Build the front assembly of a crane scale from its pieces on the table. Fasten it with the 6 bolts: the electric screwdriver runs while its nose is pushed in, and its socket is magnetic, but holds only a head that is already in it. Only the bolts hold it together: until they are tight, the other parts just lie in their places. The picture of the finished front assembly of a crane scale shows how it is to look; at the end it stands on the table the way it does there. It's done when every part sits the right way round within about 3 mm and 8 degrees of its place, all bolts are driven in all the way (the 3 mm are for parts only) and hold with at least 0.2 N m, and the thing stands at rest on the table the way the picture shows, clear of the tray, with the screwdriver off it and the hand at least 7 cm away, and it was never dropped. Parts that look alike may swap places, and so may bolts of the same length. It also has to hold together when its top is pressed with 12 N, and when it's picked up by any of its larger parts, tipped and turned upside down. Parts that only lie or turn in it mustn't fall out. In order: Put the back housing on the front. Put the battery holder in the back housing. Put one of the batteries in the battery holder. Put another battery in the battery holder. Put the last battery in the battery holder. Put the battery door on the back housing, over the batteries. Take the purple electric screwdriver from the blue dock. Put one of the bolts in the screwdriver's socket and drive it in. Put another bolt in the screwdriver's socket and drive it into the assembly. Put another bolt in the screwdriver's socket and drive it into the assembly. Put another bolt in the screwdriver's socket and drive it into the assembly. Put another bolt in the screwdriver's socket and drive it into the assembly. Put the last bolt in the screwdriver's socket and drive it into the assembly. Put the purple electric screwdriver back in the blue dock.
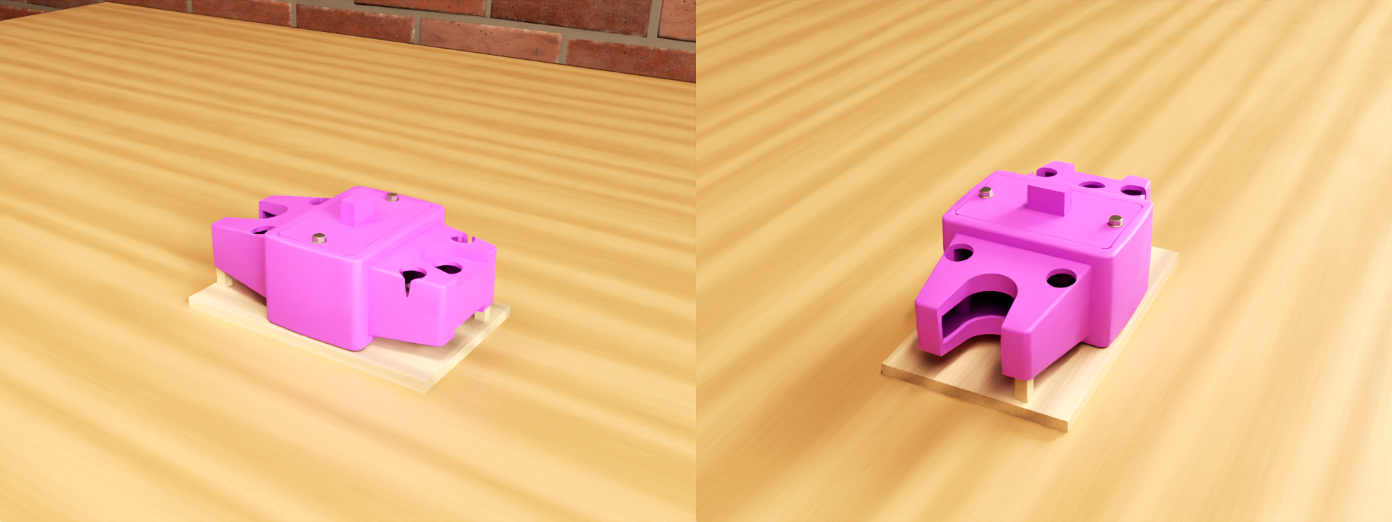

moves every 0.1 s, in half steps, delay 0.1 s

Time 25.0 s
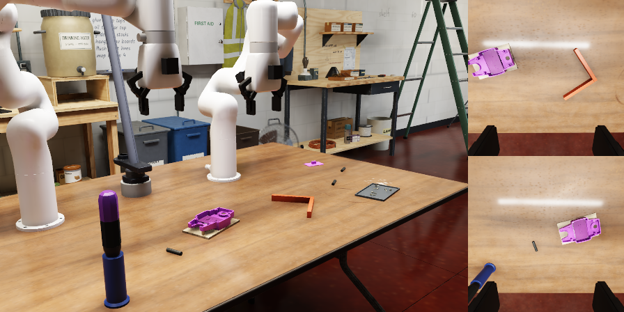C515 R460540518500600500577500564089e355480539 L524547556501600500577500564089e532492662

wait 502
R500486500500502500500 L500484500
R498462499500508500500 L502460501
R488452477500522500500 L519454518500496500500
R469462444500540500479 L548474546500494500500
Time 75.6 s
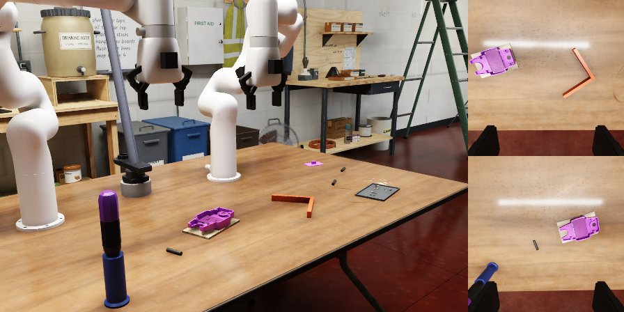C515 R459535518500600500579500561089e355480540 L524541556501600499577500564089e532492661

R452490417500554500500 L572504564500490500500
R446512409500562500500 L574526568500490500464e518536565
R444536411502566501500 L570542570502490501500
R443542407500570500500 L574550571502488501500
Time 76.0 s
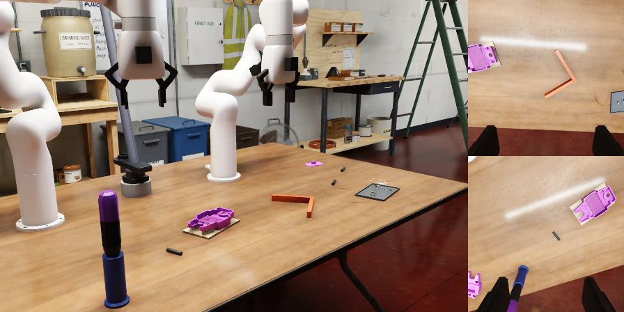C515 R450535501499600500597501526068e352481540 L537543569501600499573500568089e534496672

R446544409500568500500 L569554567501488498500
R446546409500568500500 L569558567501486498500e496538560
R446542409500568500500 L571558568500486500500
R446540412498566499500 L568554568500486500500
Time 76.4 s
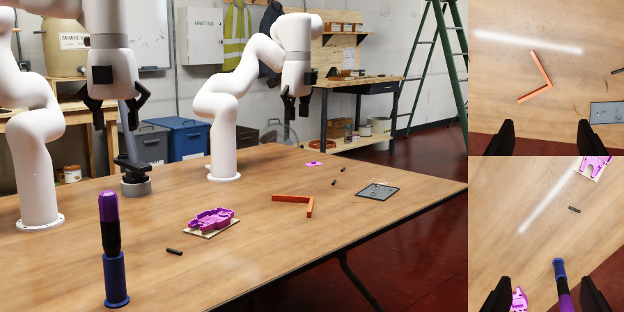C515 R438543483500600501597500477068e350481542 L552554583500600500566500575059e535504685

R443544407499566502500 L568554568501486498500
R449542409500560500500 L566552567501486498500e482532545
R450546410500556500500 L568554568500486500500
R450544410498554499500 L572552569500486500500
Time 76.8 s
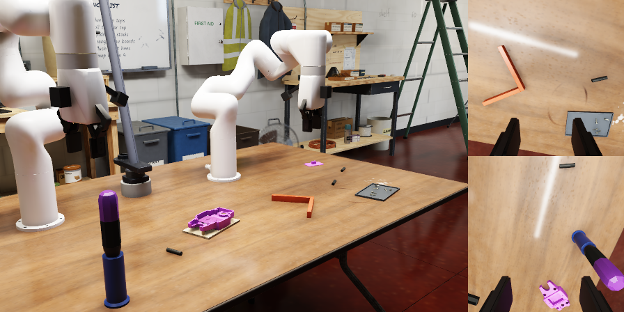C515 R427552464500600501577501436068e354480541 L566566597500600500558500581053e531511695

R450544413497550500500 L569554567501486498500
R444542408497548500500 L569560567501486498500e485526530
R441542408498544499500 L565564563498486499500
R446542412498540499500 L559568558498488499500
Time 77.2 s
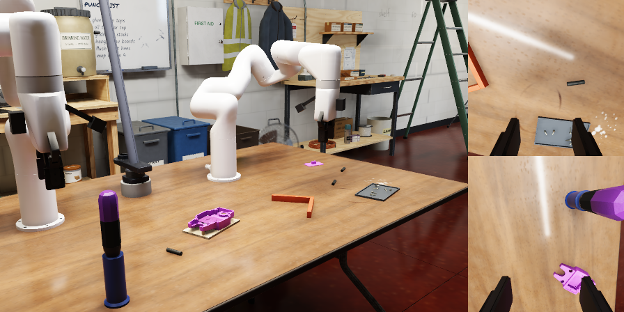C515 R416561446500600501550501413068e362480537 L581577611500600500550500587053e528516702

R449544412500536500500 L551580554501488498500
R450544410500534500500 L542592546501488498500e501528514
R447546408497530500500 L532598533501490498500
R446550409497526500500 L522596521498492499500
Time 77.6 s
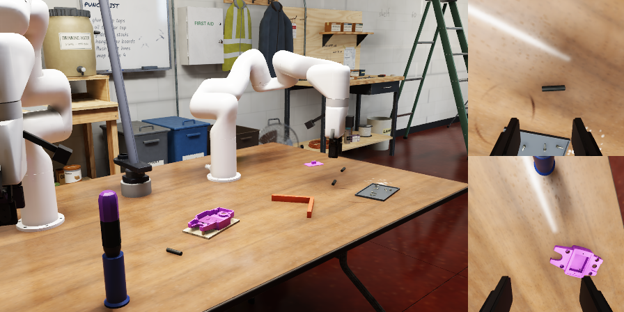C515 R405570427500600501525501403068e375481528 L591594621500600501542499591053e527521706

R449558418498522499500 L510580506498496499500
R454568424498520499500 L505566504498496499500
R461580435498518499500 L501540496500498497500
R470590449498514499500e536546439 L500516497
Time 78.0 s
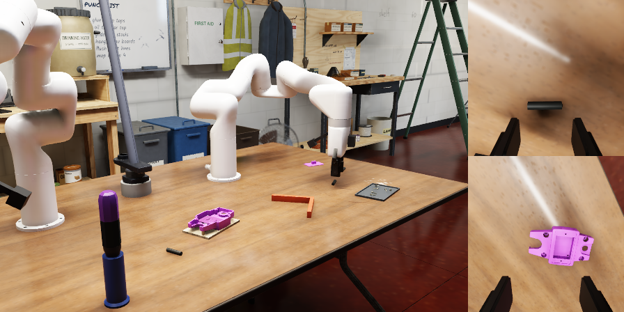C515 R395583411500600501510501400068e386489514 L593610623500600500539500592053e530526707

R477598462500512500500
R487594478499510502500
R496580486497506500500
R503564497498502499500
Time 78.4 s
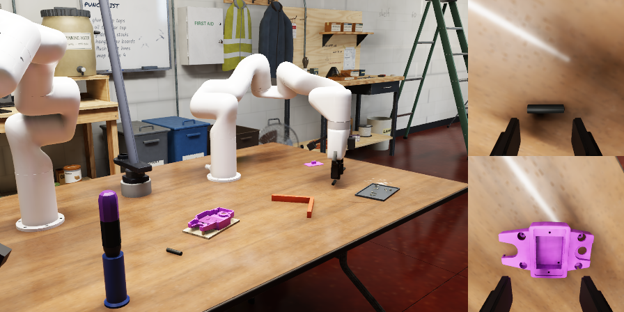C515 R390602403499600501501501400068e392498502 L593611623501600500539499592053e530526706

R501540498498502499500
R503514500
hold
hold
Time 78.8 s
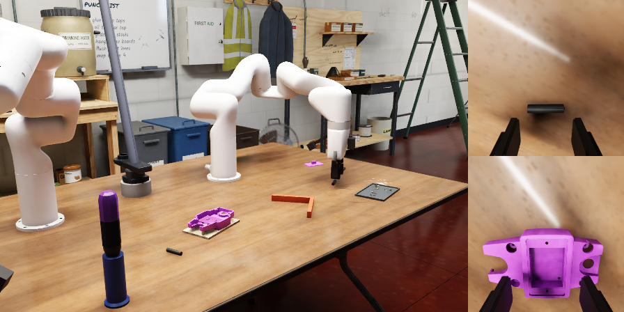C515 R390609403500600500500500400068e394501498 L593611623501600500539499592053e530526706

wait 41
R503504500
R508510499
R510518501
R507520501
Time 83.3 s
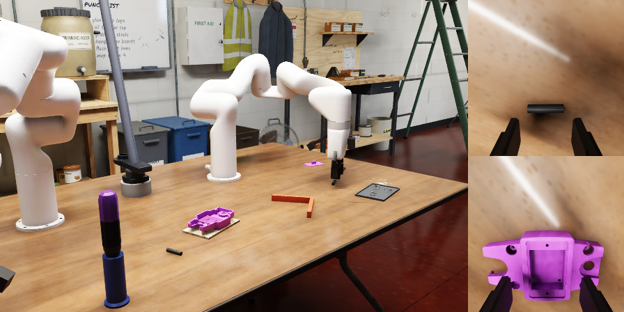C515 R391609403500600500500500400068e394502498 L593611623501600500539499592053e530526706

R503518500
R501512498
R501508498
hold
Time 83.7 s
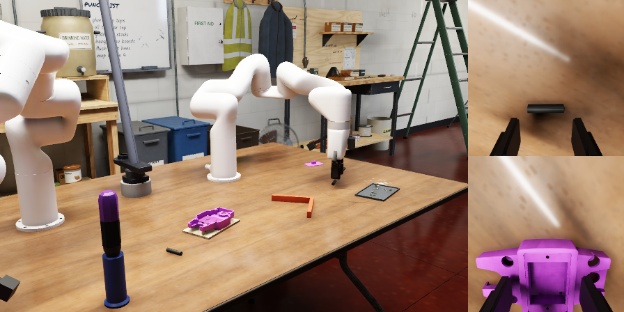C515 R392613403500600500500500400068e395503497 L593611623501600500539499592053e530526706

hold
R500500500500500500480
hold
hold
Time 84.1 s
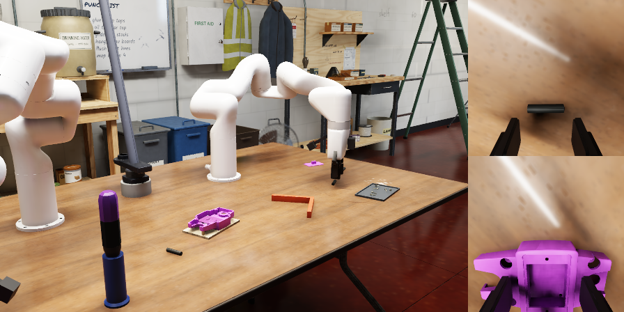C515 R392613403500600500500500400068e395503497 L593611623501600500539499592053e530526706

hold
hold
hold
hold
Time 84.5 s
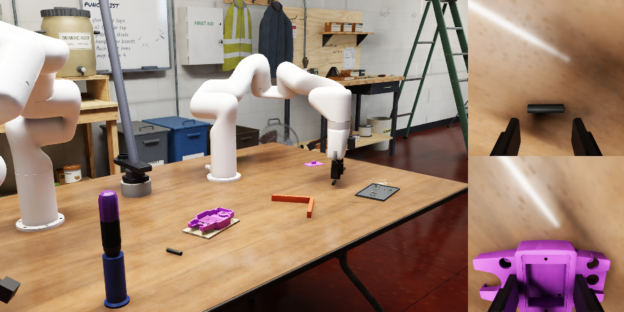C515 R392613403500600500500500400055e395503497 L593611623501600500539499592053e530526706

hold
R500500500500500500490
hold
hold
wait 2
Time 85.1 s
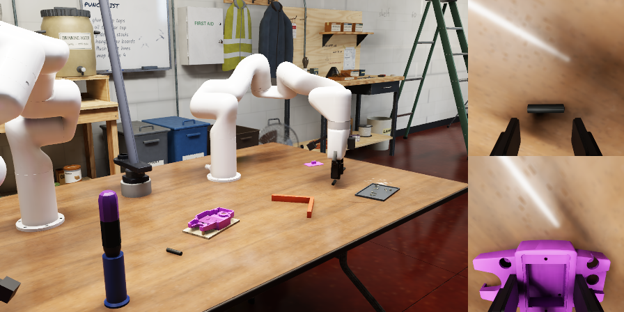C515 R392613403500600500500500400055e395503497 L593611623501600500539499592053e530526706

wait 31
R500498500
R500480503500494500500
R504456508500484500500
R514436530500468500500
R526436562500450500500e481444565
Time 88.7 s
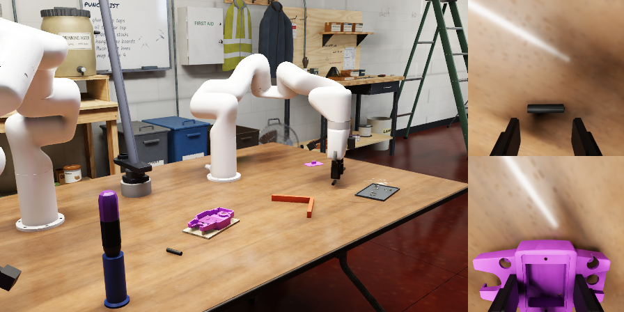C515 R393607404500600500507500400055e394501499 L593611623501600500539499592053e530526706

R537450586500436500500
R539466599502430501500
R541482606502426501500
R547488608502424501500
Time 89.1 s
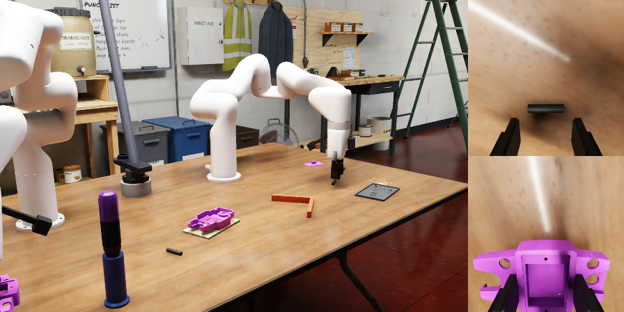C515 R400598422500600500551500414055e388489513 L593611623501600500539499592053e530527706

R545492611502424501500
R545492611500424500500
R544492608500426500500
R548492604501428498500
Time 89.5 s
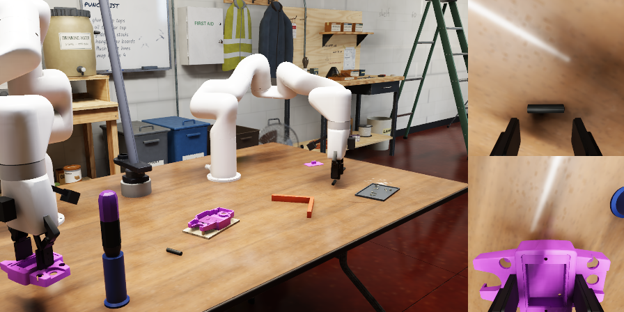C515 R409596444500600499588500453055e376482527 L593611623501600500539499592053e530527706

R554492603503430500500
R558496605502434501500
R564496604500436500500
R563496598500440500500
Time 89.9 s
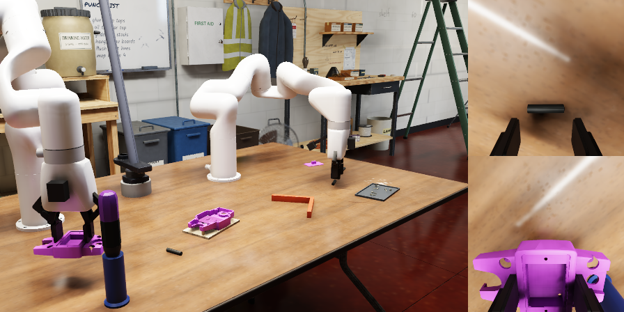C515 R421595466500600500600500500055e366480536 L593611623501600500539499592053e530527707

R567494594501444498500
R570496594502448501500
R573498591502454501500
R581498587500456500500
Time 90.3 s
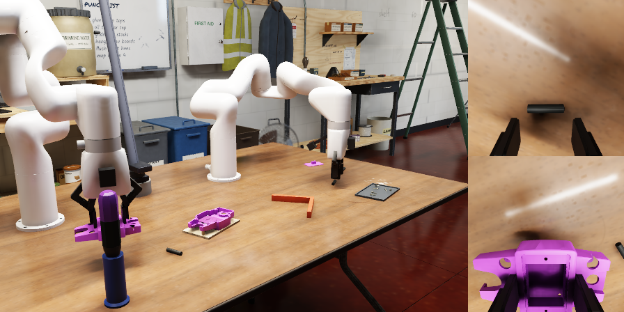C515 R434594485500600500592501539055e362479540 L593611623501600500539499592053e530526706

R578498582501462498500
R579496583501464498500
R581496577501470498500
R586496575500472500500
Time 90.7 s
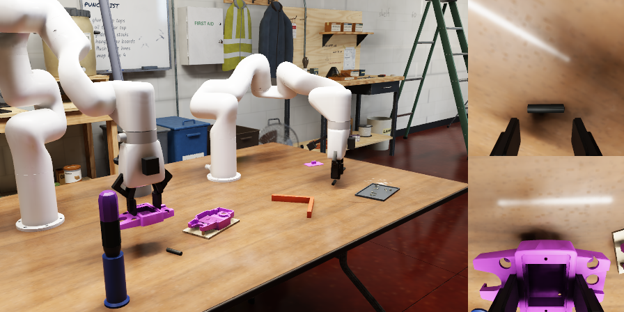C515 R451594503500600500578500562055e367479540 L593611623501600500539499592053e530526706

R587500574500474500500
R591500575500476500500
R588506572500482500500
R593506576501484498500
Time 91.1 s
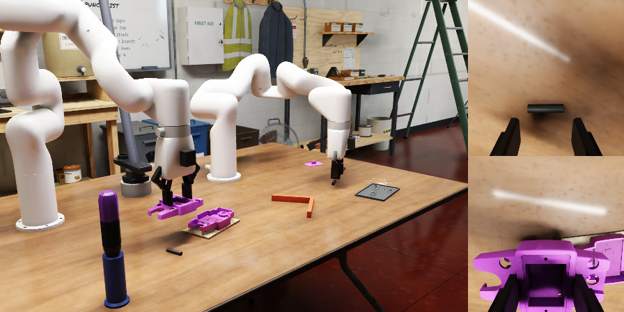C515 R469594518499600500566501575055e378480540 L593611623501600500539499592053e530526706

R582518570501486498500
R575530566500488497500
R549542544498492499500
R526542522e542518509
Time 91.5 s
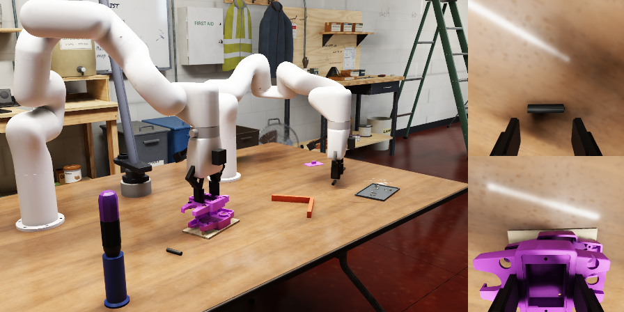C515 R485599532500600500558500581055e392484540 L593611623501600500539499592053e530526706

R508530499
hold
hold
R498498499500500500500
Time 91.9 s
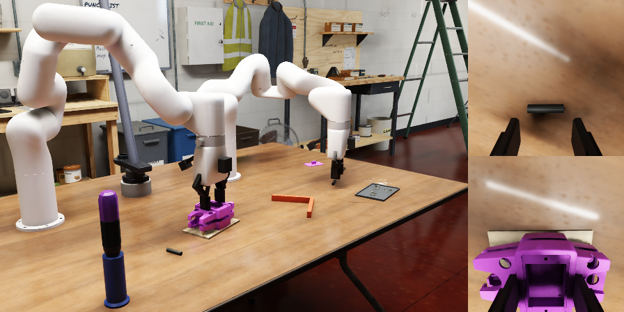C515 R487604534500600500558500582055e398487542 L593611623501600500539499592053e530526706

hold
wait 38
R500502500
R503508500500498500500
R503514500
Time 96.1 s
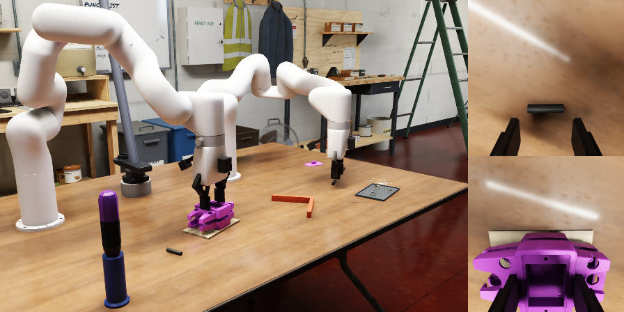C515 R487604533500600500558500582055e398487542 L593611623501600500539499592053e530526706

R500512500
R500506500
hold
hold
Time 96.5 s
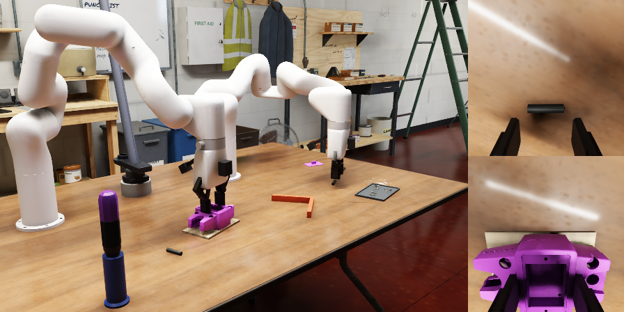C515 R488606533500600500557500582055e399487541 L593611623501600500539499592053e530526706

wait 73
R500500500500500500515
R500500500500500500511
hold
hold
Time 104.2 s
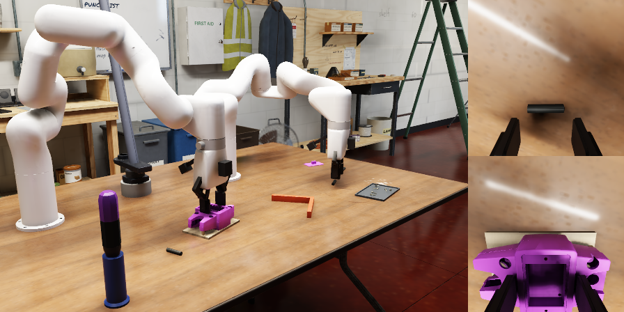C515 R488606533500600500557500582065e399487541 L593611623501600500539499592053e530526706

R500490500500502500500
R498466499500508500500
R484446491500520500500
R454440474500540500500
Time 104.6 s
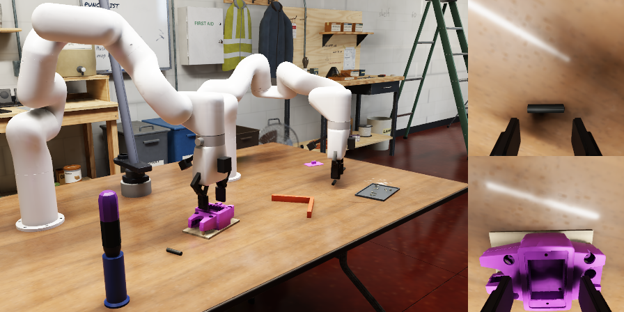C515 R487602533500600500560500580066e398487542 L593611623501600500539499592053e530526706

R420454458500556500495
R402470448500566500500
R397488449502570501500 L500500500
R393498446502578501500
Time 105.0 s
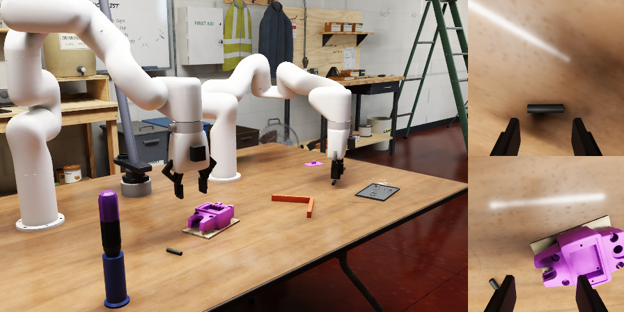C515 R471593525500600500586500551061e382481541 L593611623501600500539499592053e530526706

R395502448502582501500
R394506452502586501500
R398508450500586500500
R398508447500590500500
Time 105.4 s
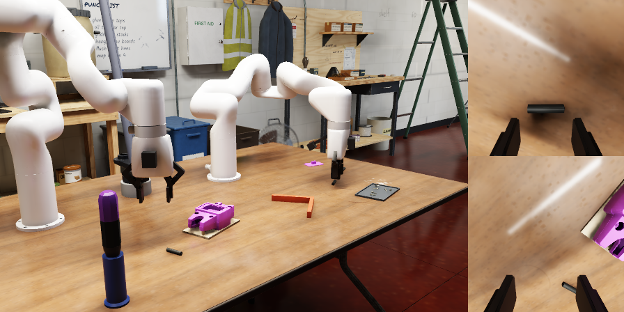C515 R450594515501600500600499493061e364479541 L593611623501600500539499592053e530527706

R401506450500592503500
R403502454500592503500
R404504455499590502500
R404506455500590500500
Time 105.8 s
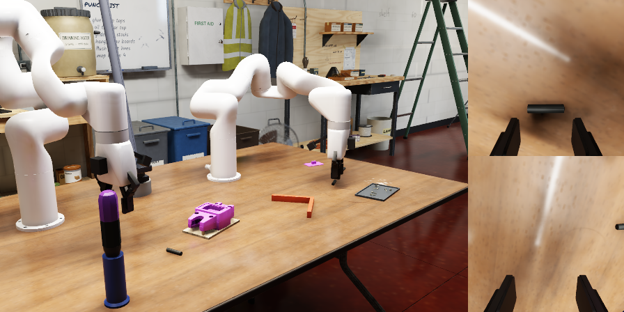C515 R429595505500600500575500434061e349481547 L593611623501600500539499592053e530527706

R405508454500592500500
R408506456499590502500
R408504456500592503500
R411504456500590503500
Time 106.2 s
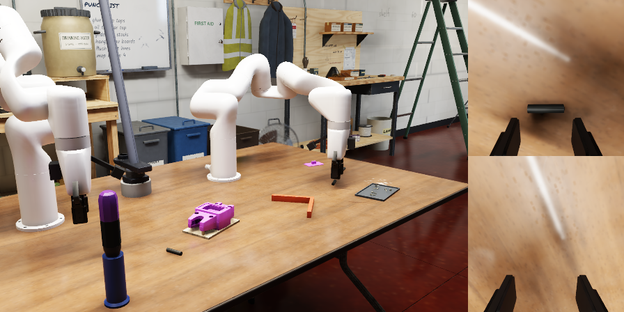C515 R410596496501600500520500402061e341485558 L593611623501600500539499592053e530527706

R408504454500592500500
R408504454499592502500
R411502453499592502500
R413504455500590503500
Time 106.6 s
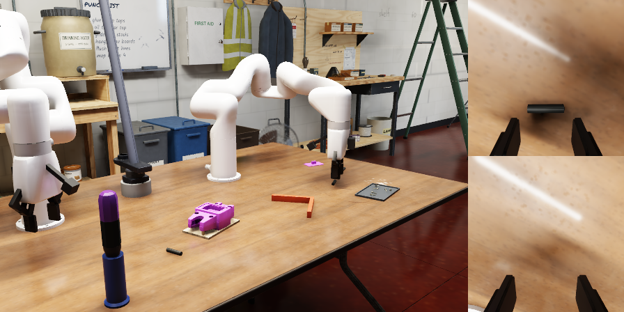C515 R391597487501600500456501410061e344487568 L593611623501600500539499592053e530526707

R408504454499592502500
R404506452499592502500
R404504450499592502500
R402502448500592503500
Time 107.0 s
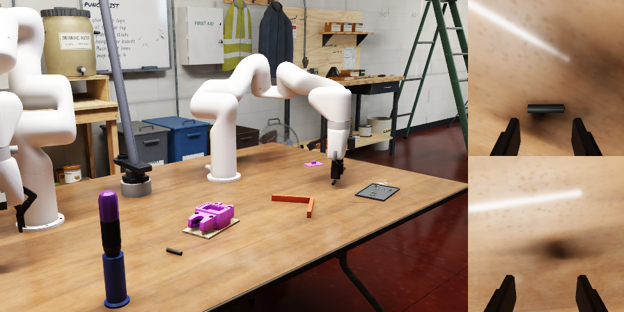C515 R372598477501600500410501456061e353484568 L593611623501600500539499592053e530526706

R398502450500590503500
R392500448499590502500
R392502448499586502500
R395504448499582502500
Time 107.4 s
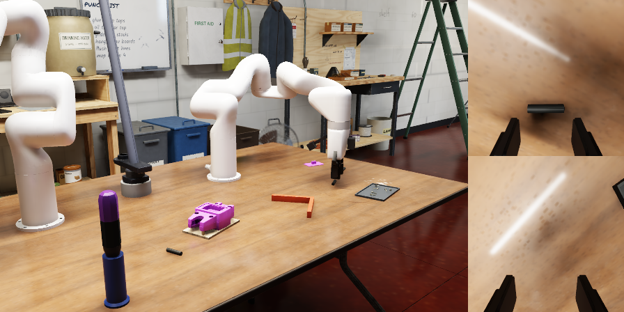C515 R351599467501600500402501520061e360481557 L593611623501600500539499592053e530526706

R398508447502578501500
R400512444499572502500
R406522447499566502500
R413538455499560502500
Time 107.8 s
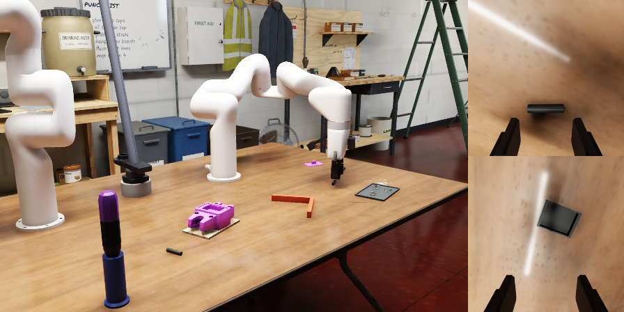C515 R330601456500600500427500568061e361479539 L593611623501600500539499592053e530526706

R433546467499546502500
R460552482499528502500
R484540491499514502500
R500522497
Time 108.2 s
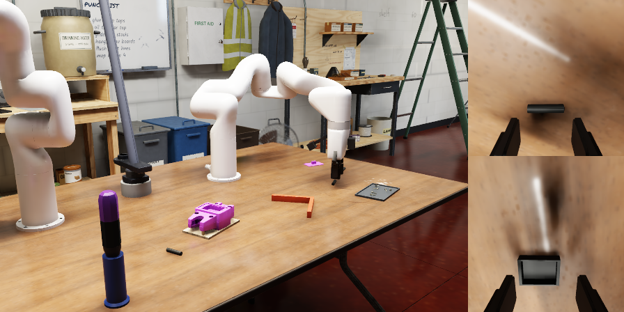C515 R318610451500600500450500587061e359483521 L593611623501600500539499592053e530526706

hold
hold
hold
hold
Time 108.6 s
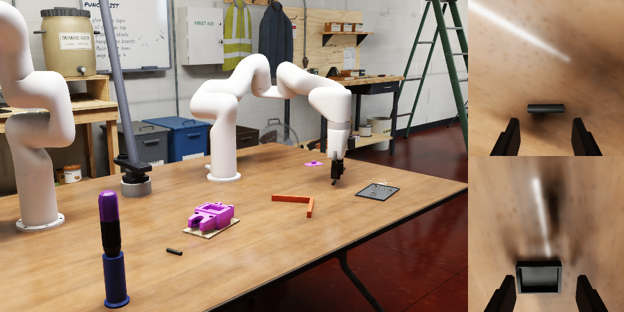C515 R318612451500600500451500587061e359484519 L593611623501600500539499592053e530526706

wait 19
R504504498
R508510496
R514516496
R510518498
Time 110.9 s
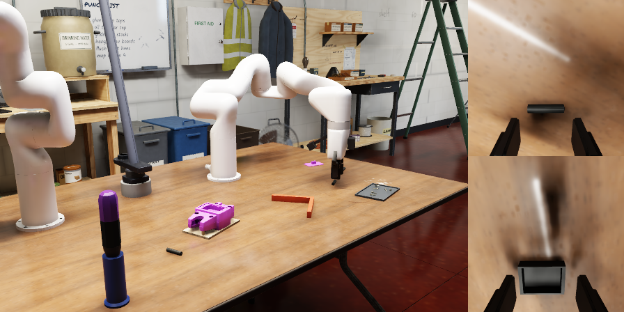C515 R319613450500600500451500587061e359484518 L593611623501600500539499592053e530526706

R504516498
R500512500
R500506500
hold
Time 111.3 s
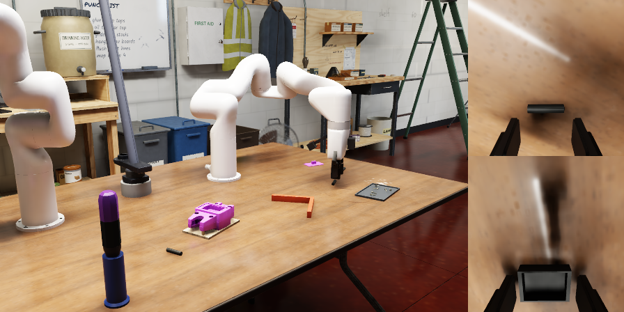C515 R320616450500600500451500587061e359485516 L593611623501600500539499592053e530526706

hold
R500500500500500500482
hold
R500500500
hold
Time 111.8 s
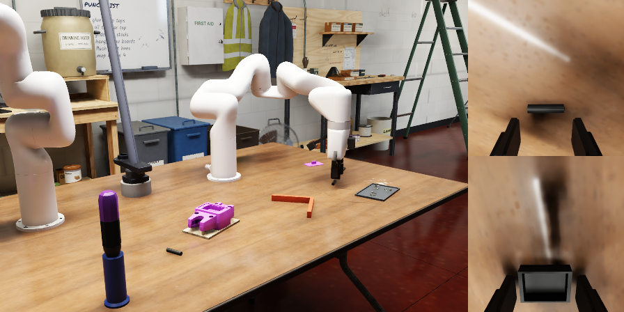C515 R320616450500600500451500587058e359485516 L593611623501600500539499592053e530526706

hold
hold
hold
hold
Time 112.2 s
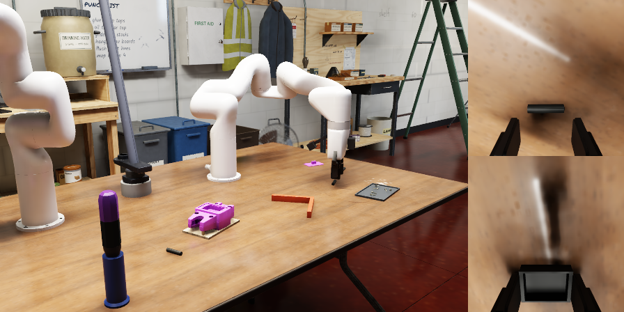C515 R320616450500600500451500587051e359485516 L593611623501600500539499592053e530526706

R500500500500500500490
hold
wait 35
R500496500
R502474501500494500500
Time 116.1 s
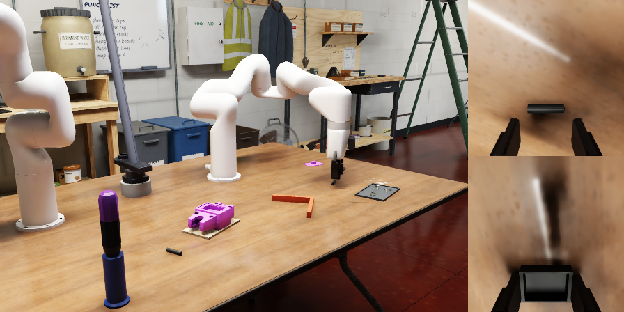C515 R320616450500600500451500587051e359485516 L593611623501600500539499592053e530526706

R506450505500486500500
R530430515500474500500
R559430529503464500500
R583442539500456500500
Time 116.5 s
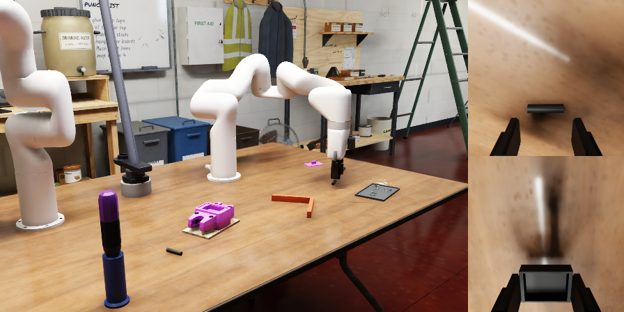C515 R324605452499600499440500580051e360482525 L593611623501600500539499592053e530526706

R599460547501450498500
R605480555503446500500
R602488553502444501500
R601494554501442498500
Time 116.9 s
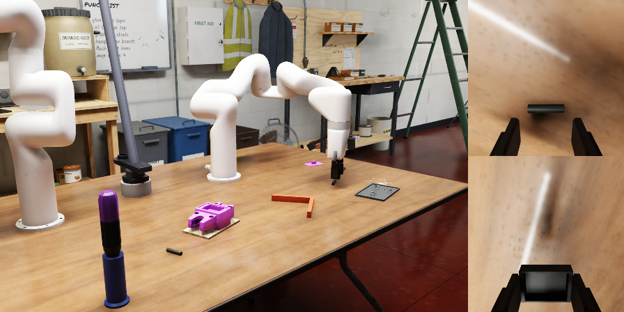C515 R343598462499600500416499554051e361479547 L593611623501600500539499592053e530526706

R605494552501438498500
R603492551501436498500
R605494552501434498500
R608494552501432498500
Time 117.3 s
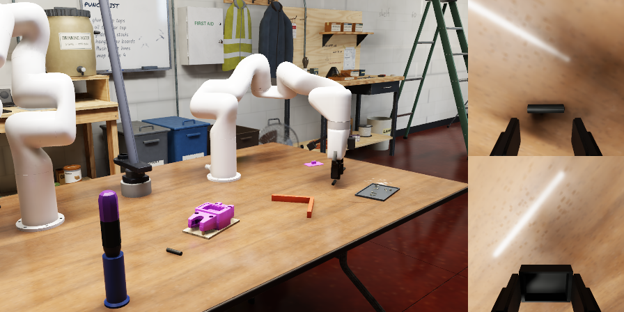C515 R365596473499600500401499512051e359482562 L593611623501600500539499592053e530526706

R607496554501430498500
R608494552501428498500
R606494551501428498500
R606494551501428498500
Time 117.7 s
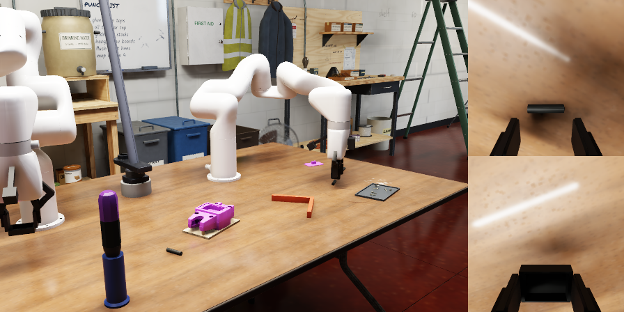C515 R387595483499600499407499462051e351486571 L593611623501600500539499592053e530526706

R605496552501428498500
R609494554503426497500
R609492554503426497500
R607492554503428497500
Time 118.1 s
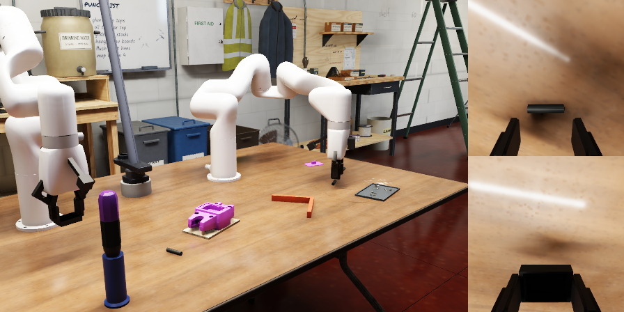C515 R408594494499600500438499422051e345486566 L593611623501600500539499592053e530526706

R607492554501428498500
R606494551501430498500
R610492549501430498500
R606492548501432498500
